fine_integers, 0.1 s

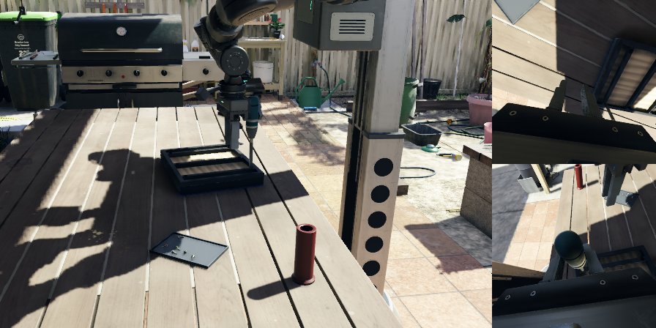R 297 107 208, -19 75 -64, 97 25 0, 36. L 368 281 181, 0 0 -100, 25 -97 0, 28. Base. Camera 453 1439 543, -10 -93 -34, -99 10 2
29670,10703,20763,-14477,-18635,-6786,3586,36796,28081,18119,31162,3968,-66,2843,0,0,0

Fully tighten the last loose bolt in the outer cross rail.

29694,10717,20750,-14389,-18687,-6741,39,36770,28078,18120,31167,3962,-60,2843,1,4,-1
